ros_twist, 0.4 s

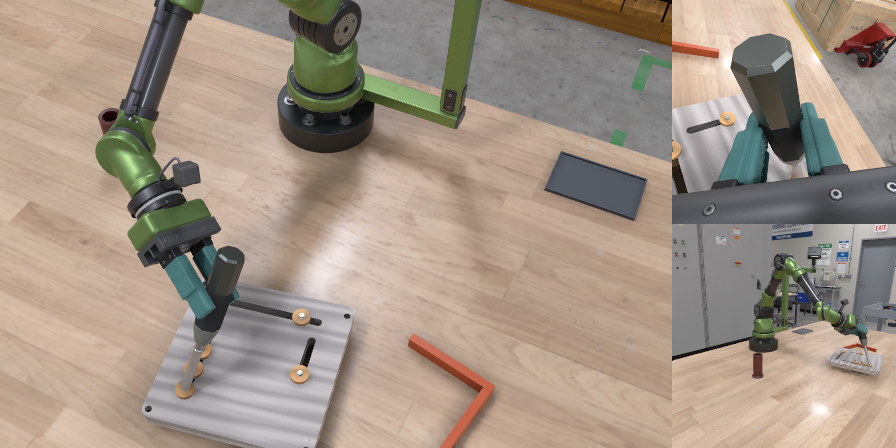R 511 109 179, 43 80 -42, 86 -23 46, 31. Camera 917 466 957, -57 -28 -77, -44 90 1

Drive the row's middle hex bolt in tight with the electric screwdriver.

twist: {linear: {x: 0.004, y: -0.018, z: 0.043}, angular: {x: 0.09, y: 0.23, z: 0.00}}
gripper: {position: 0.000}
